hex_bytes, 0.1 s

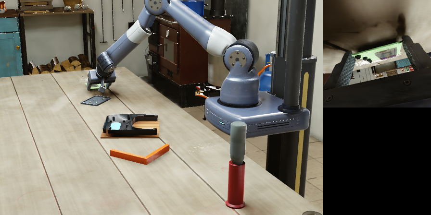R -283 585 2157, -28 65 70, -93 0 -37, 75. Base. Camera 604, 0 30 95, 100 1 0

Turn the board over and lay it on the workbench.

800800800800800800604800800800
